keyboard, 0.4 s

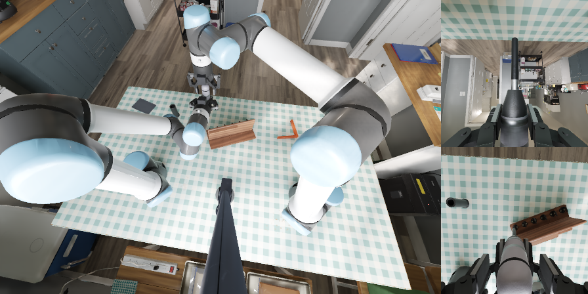R -68 505 524, 0 100 2, 100 0 -10, 71. L -69 552 517, 9 34 94, -99 0 10, 35. Camera 842, 0 91 42, 100 0 0

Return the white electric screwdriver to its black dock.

R> d1 r25 L> x35
